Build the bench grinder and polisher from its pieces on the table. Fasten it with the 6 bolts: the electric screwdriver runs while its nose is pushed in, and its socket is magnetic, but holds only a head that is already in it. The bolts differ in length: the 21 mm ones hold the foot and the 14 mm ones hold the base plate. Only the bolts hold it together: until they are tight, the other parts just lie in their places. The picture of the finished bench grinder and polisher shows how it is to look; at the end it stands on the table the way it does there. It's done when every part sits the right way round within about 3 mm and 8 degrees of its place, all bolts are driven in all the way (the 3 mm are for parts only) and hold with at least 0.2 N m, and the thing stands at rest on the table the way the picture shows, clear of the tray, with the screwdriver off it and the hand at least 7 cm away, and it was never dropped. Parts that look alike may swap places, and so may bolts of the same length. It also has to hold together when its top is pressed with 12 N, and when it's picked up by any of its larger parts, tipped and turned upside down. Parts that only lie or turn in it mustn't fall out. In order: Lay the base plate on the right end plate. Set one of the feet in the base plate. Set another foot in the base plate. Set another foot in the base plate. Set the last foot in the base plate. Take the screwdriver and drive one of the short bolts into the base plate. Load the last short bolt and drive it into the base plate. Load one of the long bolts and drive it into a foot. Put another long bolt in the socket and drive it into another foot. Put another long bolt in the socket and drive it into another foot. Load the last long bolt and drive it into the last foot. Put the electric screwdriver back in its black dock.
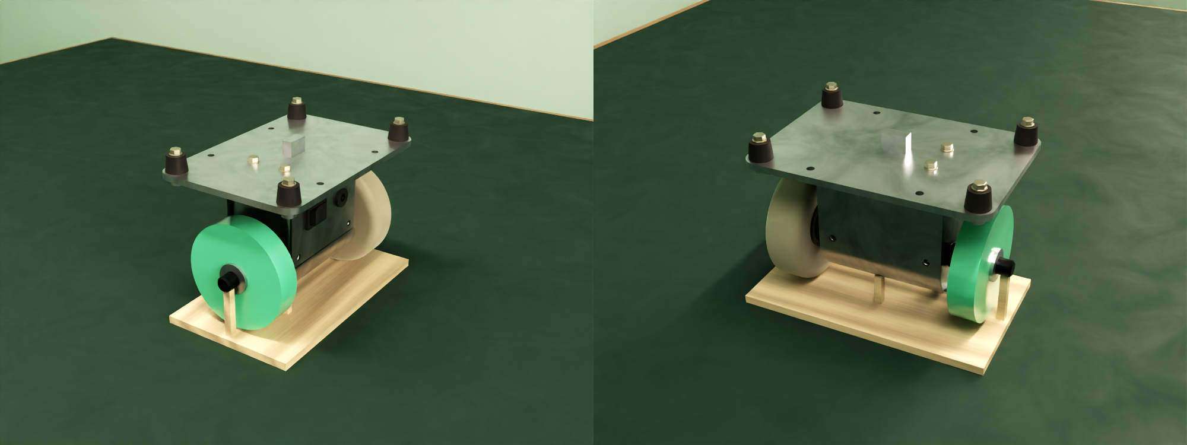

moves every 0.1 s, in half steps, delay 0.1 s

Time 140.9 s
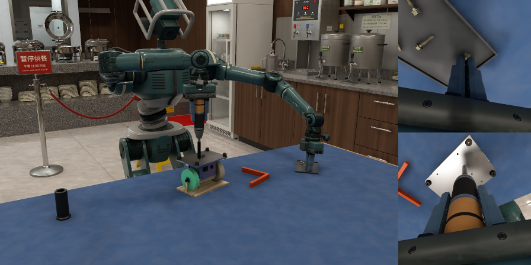C515 R500581588500600500403500475037e426528578 L617648635492599489527491404003e587560699

R500512500
hold
hold
hold
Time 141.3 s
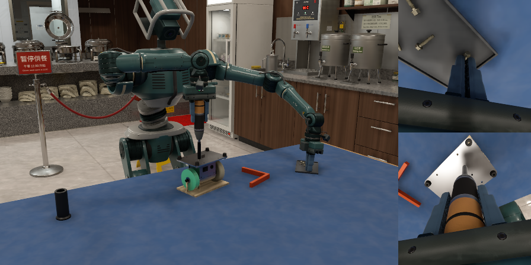C515 R500581588500600500403500475037e426529578 L617648635492599489527491404003e587560699

hold
hold
R500508500
hold
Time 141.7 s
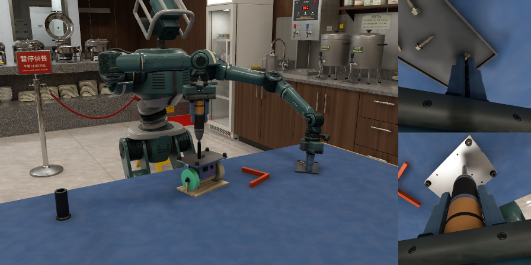C515 R500581588500600500403500475037e426529578 L617648635492599489527491404003e587560699

hold
R500508500
hold
hold
